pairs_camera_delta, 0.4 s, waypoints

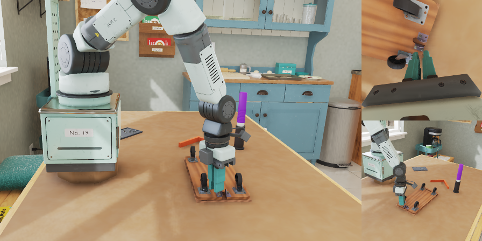R 98 179 900, 2 96 29, 57 23 -79, 11. Camera 453, 4 -96 -26

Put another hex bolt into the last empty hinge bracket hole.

position x=+19 y=-57 z=+49 rotation rx=+0.0 ry=-20.5 rz=-11.0
